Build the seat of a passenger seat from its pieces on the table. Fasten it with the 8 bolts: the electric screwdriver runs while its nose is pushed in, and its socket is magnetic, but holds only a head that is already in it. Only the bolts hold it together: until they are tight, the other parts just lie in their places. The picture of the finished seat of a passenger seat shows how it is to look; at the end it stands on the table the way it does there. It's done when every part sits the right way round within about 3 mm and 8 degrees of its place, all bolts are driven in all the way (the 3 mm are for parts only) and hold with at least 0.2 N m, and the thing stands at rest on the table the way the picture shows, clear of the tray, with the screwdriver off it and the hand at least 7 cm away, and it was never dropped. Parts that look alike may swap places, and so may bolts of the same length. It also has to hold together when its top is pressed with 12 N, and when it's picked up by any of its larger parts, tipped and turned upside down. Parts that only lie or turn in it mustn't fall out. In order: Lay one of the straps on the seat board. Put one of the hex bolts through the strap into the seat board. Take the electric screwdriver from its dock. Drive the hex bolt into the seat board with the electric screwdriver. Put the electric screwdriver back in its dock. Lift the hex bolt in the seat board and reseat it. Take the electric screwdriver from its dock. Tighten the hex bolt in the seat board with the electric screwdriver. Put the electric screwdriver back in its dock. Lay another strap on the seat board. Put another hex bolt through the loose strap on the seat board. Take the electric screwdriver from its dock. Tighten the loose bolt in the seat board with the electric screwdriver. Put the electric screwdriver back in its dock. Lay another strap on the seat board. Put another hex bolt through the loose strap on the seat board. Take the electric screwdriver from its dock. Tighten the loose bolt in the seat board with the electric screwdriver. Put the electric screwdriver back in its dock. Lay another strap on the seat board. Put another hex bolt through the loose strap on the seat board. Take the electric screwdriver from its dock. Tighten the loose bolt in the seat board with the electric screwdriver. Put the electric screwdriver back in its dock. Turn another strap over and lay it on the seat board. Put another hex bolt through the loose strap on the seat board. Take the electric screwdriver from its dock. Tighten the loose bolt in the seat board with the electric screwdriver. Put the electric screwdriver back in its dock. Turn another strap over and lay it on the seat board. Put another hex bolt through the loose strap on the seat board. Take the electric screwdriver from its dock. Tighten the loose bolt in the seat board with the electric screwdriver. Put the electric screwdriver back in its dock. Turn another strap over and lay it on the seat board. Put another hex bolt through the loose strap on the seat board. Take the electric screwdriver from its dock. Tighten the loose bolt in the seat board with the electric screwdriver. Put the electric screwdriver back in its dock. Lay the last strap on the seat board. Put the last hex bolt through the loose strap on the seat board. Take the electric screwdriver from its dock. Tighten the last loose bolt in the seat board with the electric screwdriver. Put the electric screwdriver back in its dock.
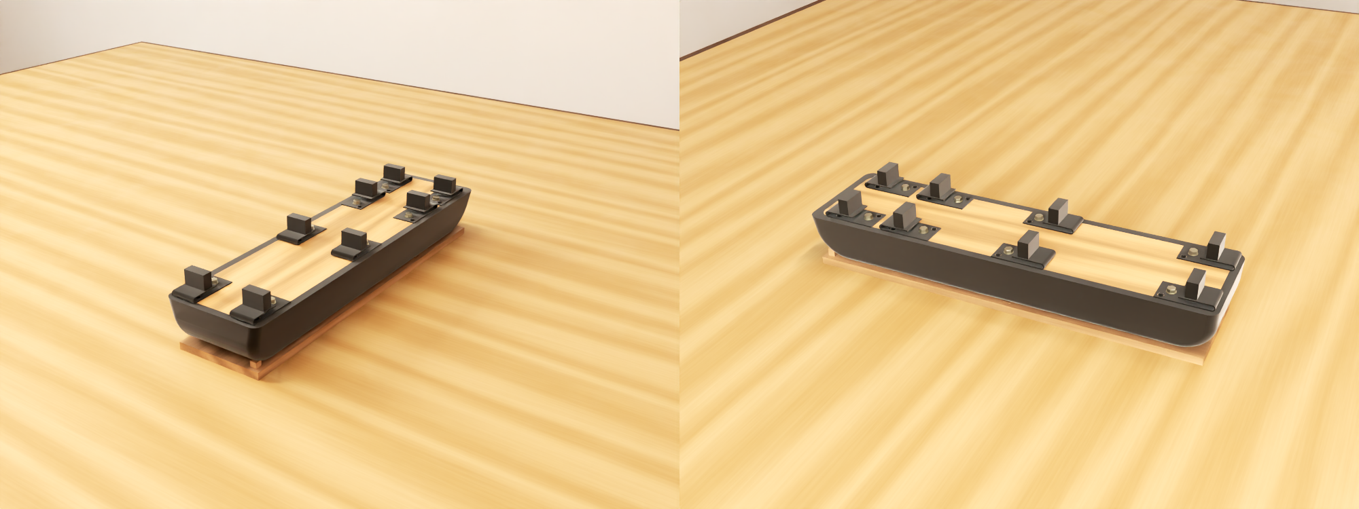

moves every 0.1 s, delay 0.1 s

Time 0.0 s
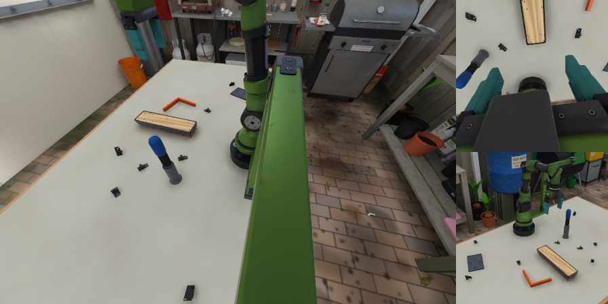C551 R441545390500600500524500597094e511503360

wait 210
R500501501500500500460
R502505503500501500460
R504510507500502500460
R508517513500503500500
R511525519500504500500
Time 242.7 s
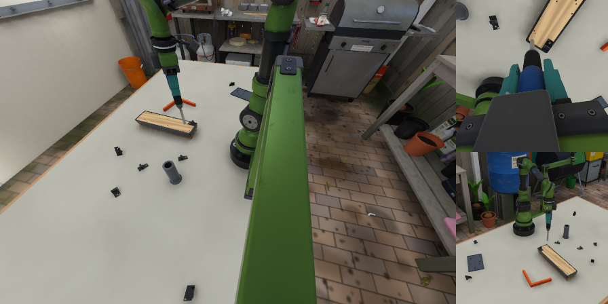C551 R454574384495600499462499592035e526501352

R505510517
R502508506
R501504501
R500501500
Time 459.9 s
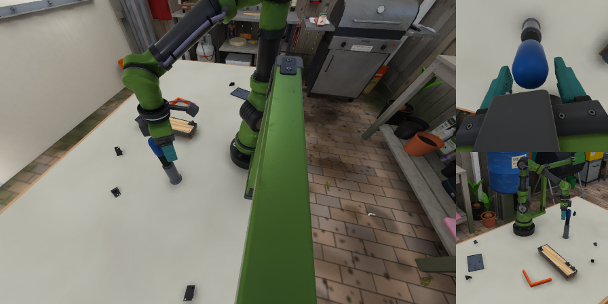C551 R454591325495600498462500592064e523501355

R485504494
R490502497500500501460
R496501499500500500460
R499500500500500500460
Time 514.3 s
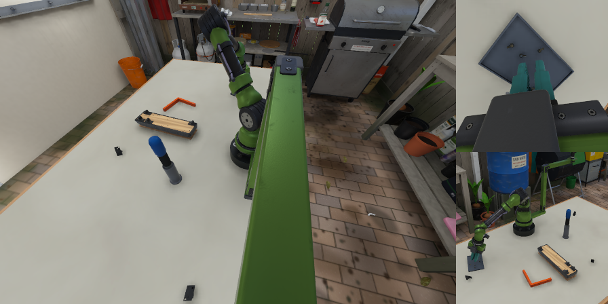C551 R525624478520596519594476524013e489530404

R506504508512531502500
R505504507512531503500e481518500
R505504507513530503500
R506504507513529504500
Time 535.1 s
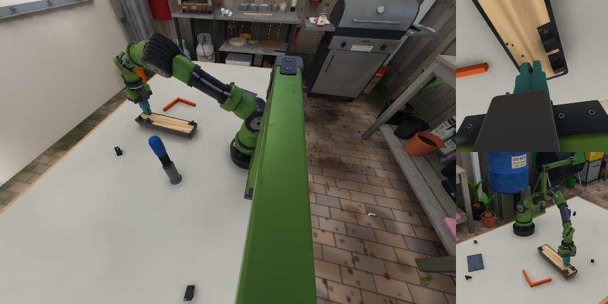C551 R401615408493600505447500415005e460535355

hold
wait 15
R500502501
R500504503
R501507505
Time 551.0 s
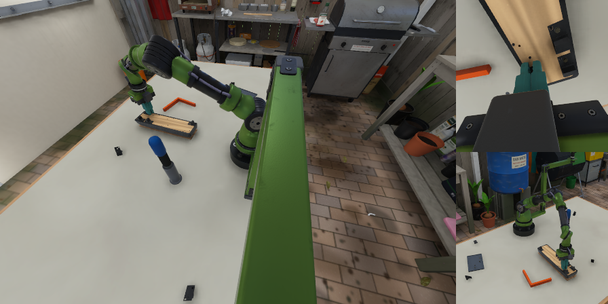C551 R402619411493600505447500415005e459537357

R499494501
R500497501
hold
hold
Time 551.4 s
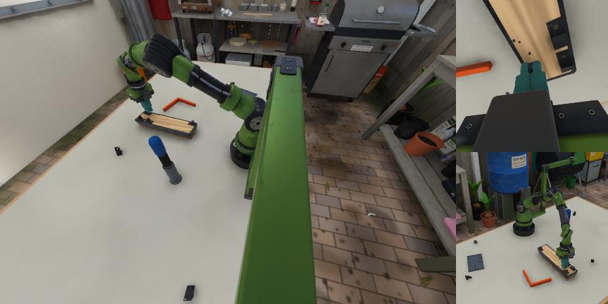C551 R402617411493600505447500415005e459536357

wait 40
R502499499498501499500
R505499498495503499500
R510499497490506498500
R515498496486509496500
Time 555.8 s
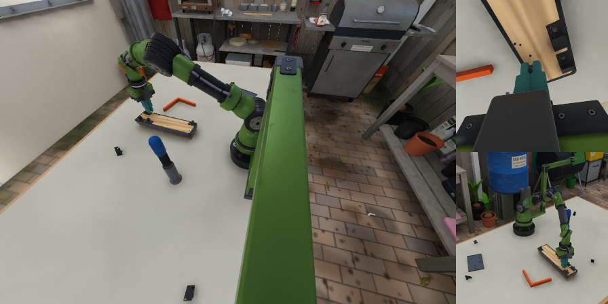C551 R404616411494600499444496417005e459536358

R521498494481512493500
R526498492476515491500
R529498491473516488500
R531498490472516486500
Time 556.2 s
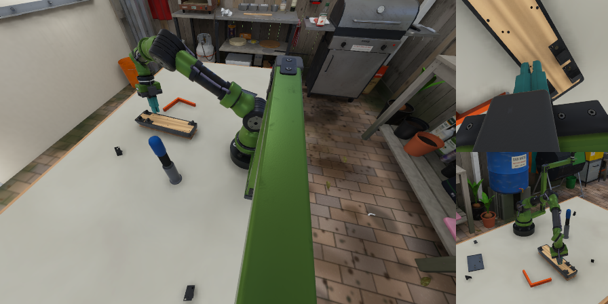C551 R413615408502595470428480434005e460536368

R530499490473515484500
R528499490473514483500
R528499491474513481500
R528499491475512480500
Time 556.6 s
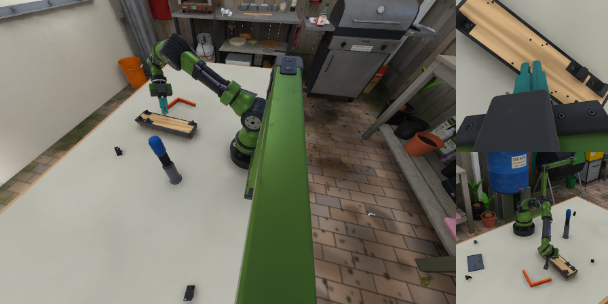C551 R426615403511573433411478461005e461542382

R524500492478509482500
R521502494482507485500
R516503495486505488500e512509524
R512503496490503491500
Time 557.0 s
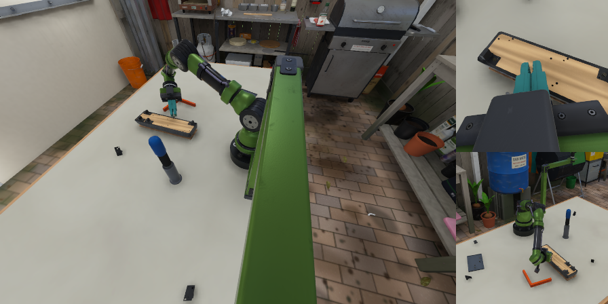C551 R436615400516546413403493478005e465549395

R509503497493501493500
R507504498495501495500e506506511
R504505499497501497500
R502506499
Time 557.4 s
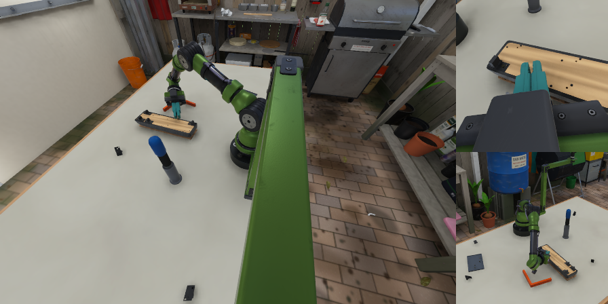C551 R440617399517535408402500481005e468552401

R500504499
R500502500
hold
hold
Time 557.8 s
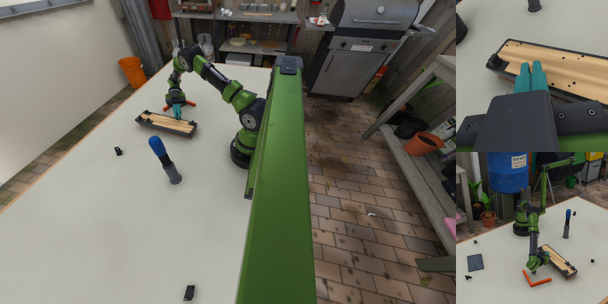C551 R440619399517535408402500481005e468553402

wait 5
R500500500500500500514
R500500500500500500506
hold
hold
hold
hold
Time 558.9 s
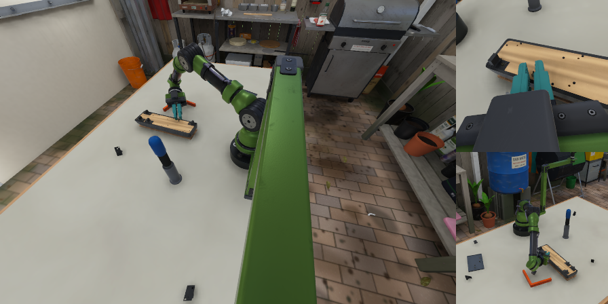C551 R440619399517535408402500481011e468553402

R500498500
R500495500
R499492501500499502500
R497491501500498506500
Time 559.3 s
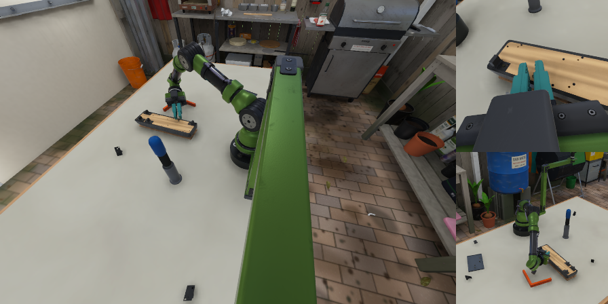C551 R440617399518535408402499481011e469551402

R494491502501496512500
R492493503502493518500e505492502
R490494503503490523500
R489494504503487527500
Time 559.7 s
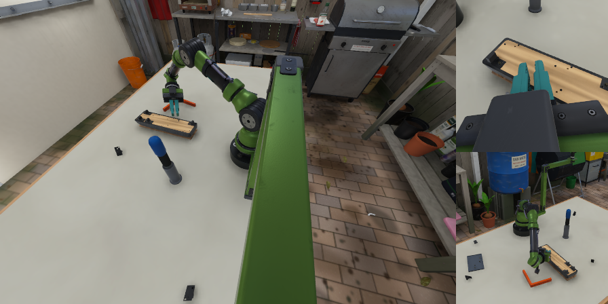C551 R437614400517541410406480473011e470549402

R487494505503486529500
R487496505503485529500
R488497504504484528523
R488496504504483527500
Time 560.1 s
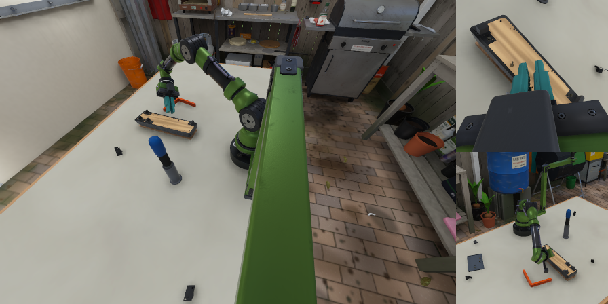C551 R432612402516552416431446452011e472546402

R488496505504483527500
R488497505504482527500
R488497504504480526500
R488497504504479525500
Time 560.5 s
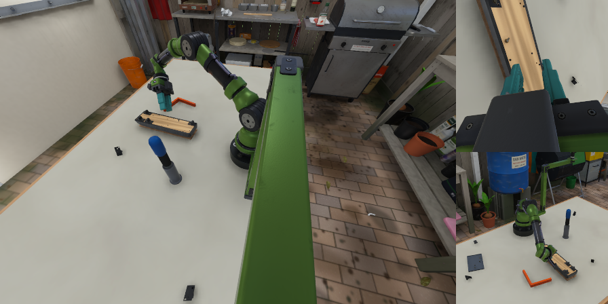C551 R427610404515564424473429435034e473543401

R488497504504479524500
R488497504505479523500
R488498504505478523500
R487498504505476522500
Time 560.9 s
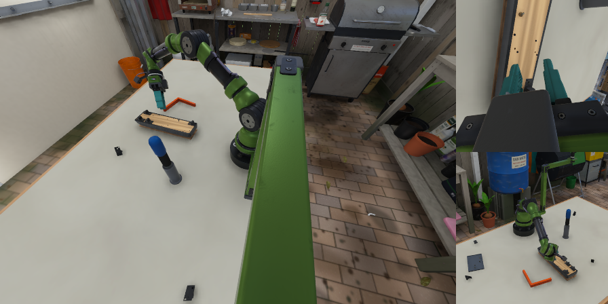C551 R421609406513574434521433429034e474542401

R487498504505476521500
R487498504505475520500e501499501
R487498504505474520500
R487498505506474519500
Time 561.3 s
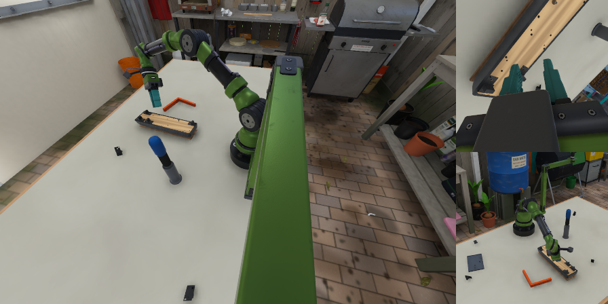C551 R415608408511584446570455444034e474541400

R487498505506473518500
R488498504506473517500
R488498504506472516500
R488498505506472514500
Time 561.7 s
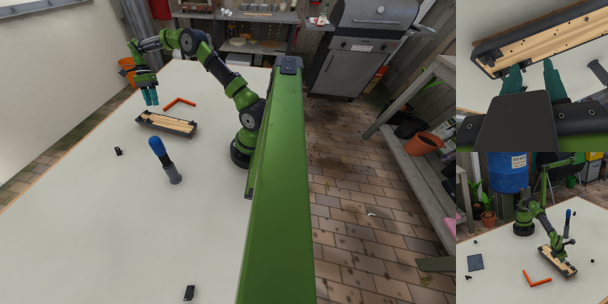C551 R410607410508590457593478471034e473541399

R487499504506471513500
R487499504507471513500
R487499503507471512500
R487499503507470511500
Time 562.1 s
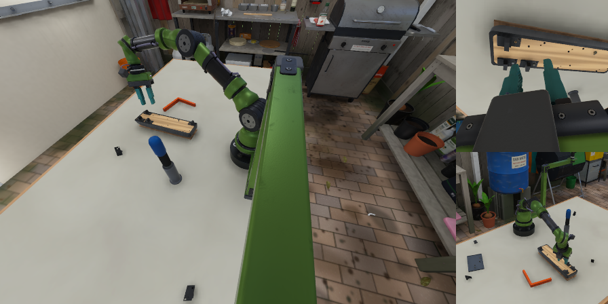C551 R405606412506595469599498514034e471541397

R487500503507469510500
R487501504508469509500
R487501505508470508500
R487501505508469507500
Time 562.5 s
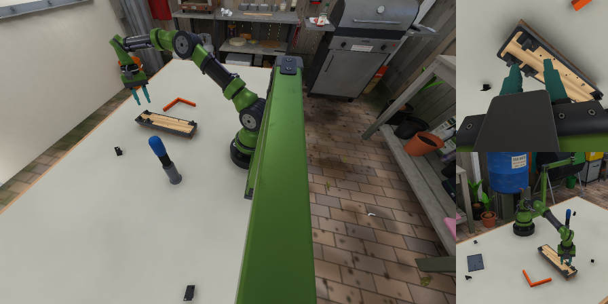C551 R399606413504598483582507557034e469541395

R487501505508470505500
R488501504507472504500
R490501504507475503500
R492502502506480502500
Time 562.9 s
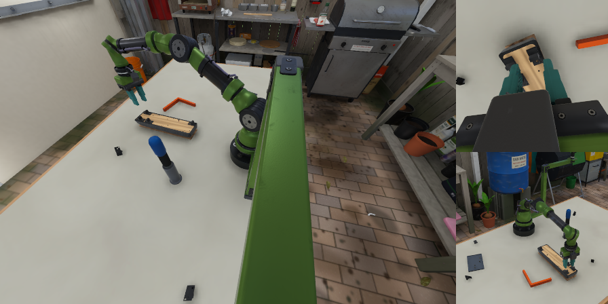C551 R394607415501600495549504587034e466543393

R494503501504487501500
R497505501502494501500
R499505501e502502505
R500502500500499500500
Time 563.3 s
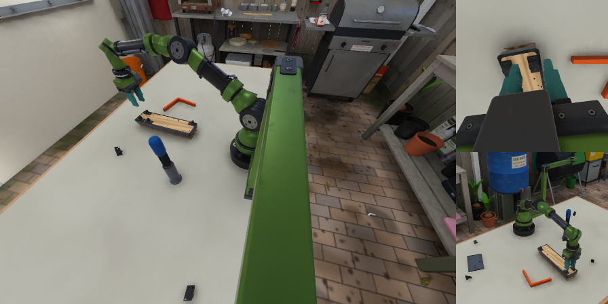C551 R391608416500600501534499594034e465544391

hold
hold
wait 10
R500500500500500500494
R502500500500499500500
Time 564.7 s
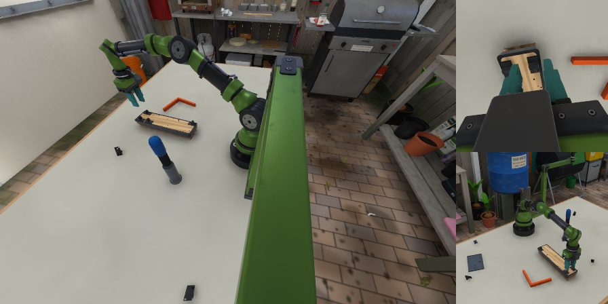C551 R391608416500600501533499594034e465545392

R504501499500496500500
R507500497500491500500
R512499495500486500494
R517497494500480500500
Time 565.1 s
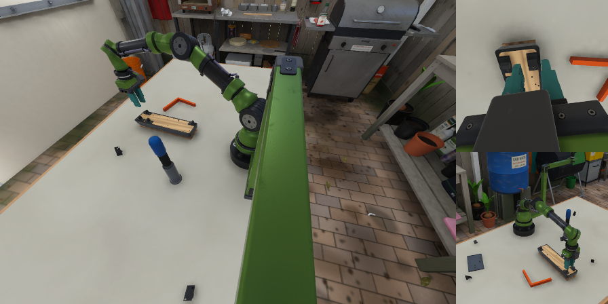C551 R394609415500600501524499597023e467542393

R520497492500475500496
R523497492500472500500
R526498491500470500500
R527499490500468500500
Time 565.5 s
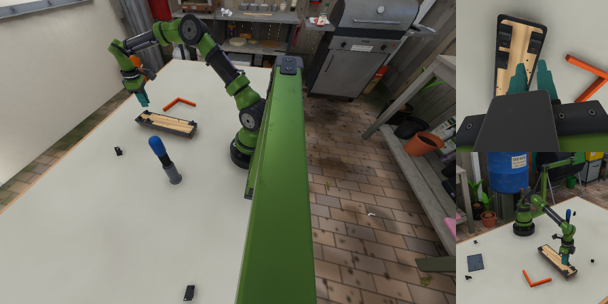C551 R403607411500600501485499599018e476533395

R526499488500468499500
R526499488500469499500
R526499488499469499500e523486503
R526500489499468499500
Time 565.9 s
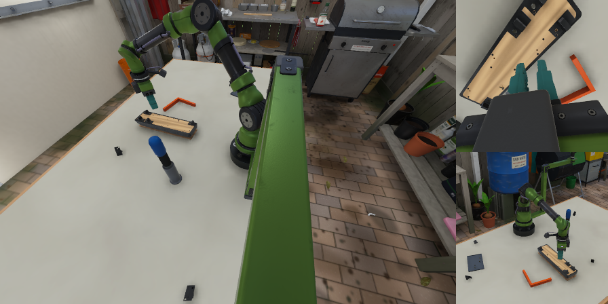C551 R416607405500600501436499577018e489523396

R525501491500468500500
R525501490500469500500
R525501489500469500500
R526502488500469500500
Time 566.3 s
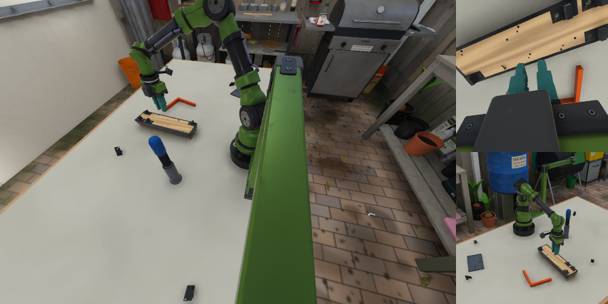C551 R426607402500600501410499544018e496519395

R526503488500469499500
R524503491500471499500e514488487
R520503493500475500500e509487482
R516504494500480500500e506490484
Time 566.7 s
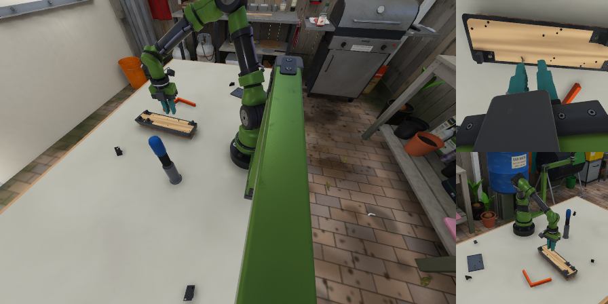C551 R436609397499600501400499501018e503514392

R512505495500485499500e503493488
R507506496499491499500
R503506498e498499496
R502504499500500500500
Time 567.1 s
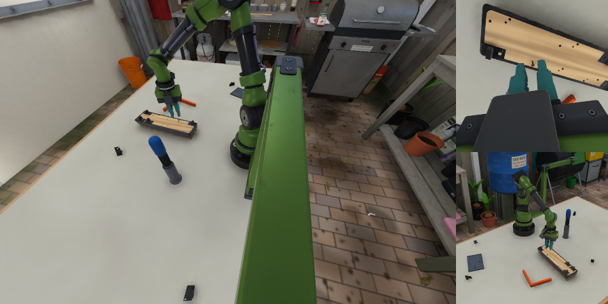C551 R441611395500600500402500481018e505511387

hold
hold
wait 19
R500501501499500500495
R500503501496500500500
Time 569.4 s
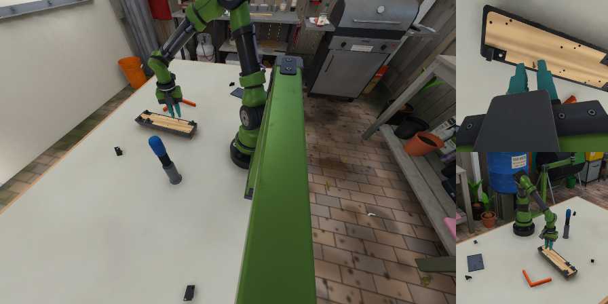C551 R441612395500600500402500482018e505510386

R500505502491500498500
R500507503486500497505e493512518
R500509503483500497500
R499511503483500497500
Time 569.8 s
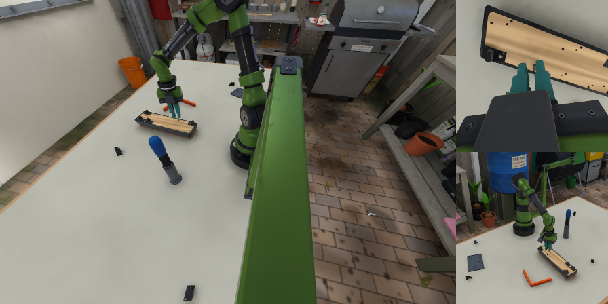C551 R441614396502599488402500482013e503514391

R500511503486500497500e492517520
R500510501492500498500
R499509499496500499500
R500508499
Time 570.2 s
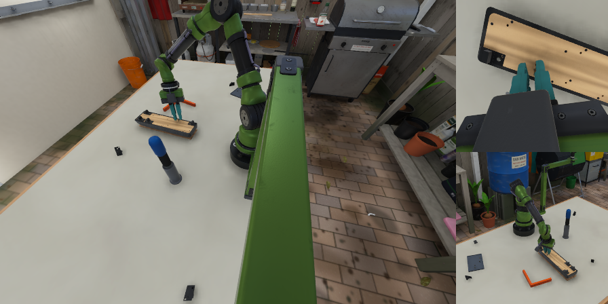C551 R441618397506595468402500482013e500521400

R500506500
hold
hold
hold
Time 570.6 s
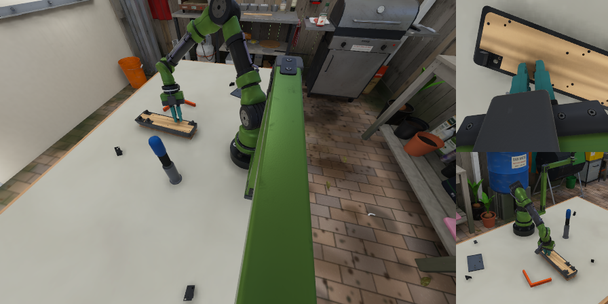C551 R441621397506594467402500482013e499522401

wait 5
R500500500500500500496
hold
R500500500500500500496
R500500500500500500504
R500500500500500500504
hold
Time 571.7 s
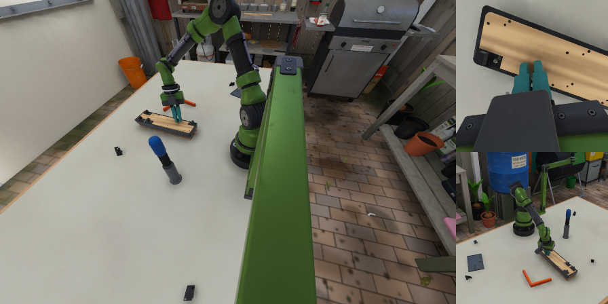C551 R441621397506594467402500482008e499522401

hold
R500500500500500500504
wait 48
R500497500
R500494500
R500492500501503499500
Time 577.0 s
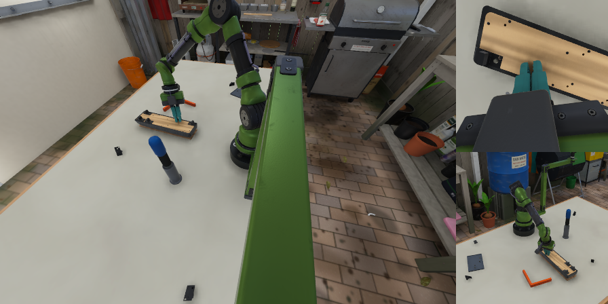C551 R441620397506594467402500482006e499522401

R500492499502509497500
R500493498503516494500
R500495499505522491500
R499496498506527490500
